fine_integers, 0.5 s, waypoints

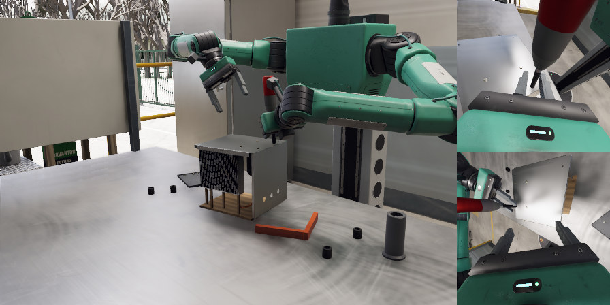R 510 -63 297, 1 58 -81, 37 -76 -54, 90. L 506 99 216, -42 -77 -49, -90 43 10, 24. Camera 1343 864 438, -64 -73 -24, -75 67 -3
50954,-6346,29689,-24834,-4687,-1678,9015,50605,9927,21560,11894,-17686,5737,2372

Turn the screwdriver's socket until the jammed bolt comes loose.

50960,-6342,29689,-24833,-4686,-1676,9015,50439,10001,21597,8362,-18949,3664,2372
